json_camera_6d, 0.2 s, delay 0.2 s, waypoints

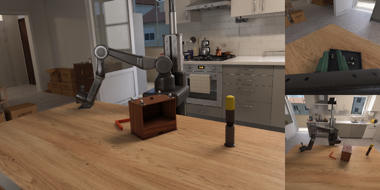R -479 54 1967, -16 20 97, 98 -12 18, 20. Base. Camera 503, -7 -97 -23
{"arm": {"position": [-0.479, 0.054, 1.967], "rotation": [-0.150, -0.973, 0.177, 0.976, -0.118, 0.181], "gripper": 0.020}, "base": [0.000, 0.000, 0.000]}

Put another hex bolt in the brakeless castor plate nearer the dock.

{"arm": {"position": [-0.481, 0.057, 1.970], "rotation": [-0.149, -0.973, 0.176, 0.976, -0.117, 0.182], "gripper": 0.020}, "base": [0.000, 0.000, 0.000]}
